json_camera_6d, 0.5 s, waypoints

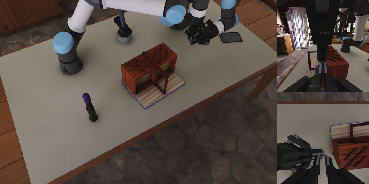R 289 -304 1209, 0 55 83, -87 41 -27, 13. L 307 -287 1255, -87 47 -16, -49 -73 48, 3. Camera 1119, 0 -55 -83
{"right": {"position": [0.289, -0.304, 1.209], "rotation": [0.490, 0.727, -0.481, -0.871, 0.407, -0.274], "gripper": 0.013}, "left": {"position": [0.307, -0.287, 1.255], "rotation": [-0.112, -0.488, -0.865, -0.487, -0.732, 0.476], "gripper": 0.003}}

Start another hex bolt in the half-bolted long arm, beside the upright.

{"right": {"position": [0.286, -0.296, 1.218], "rotation": [0.490, 0.727, -0.481, -0.871, 0.407, -0.274], "gripper": 0.014}, "left": {"position": [0.307, -0.287, 1.255], "rotation": [-0.111, -0.489, -0.865, -0.487, -0.732, 0.476], "gripper": 0.003}}
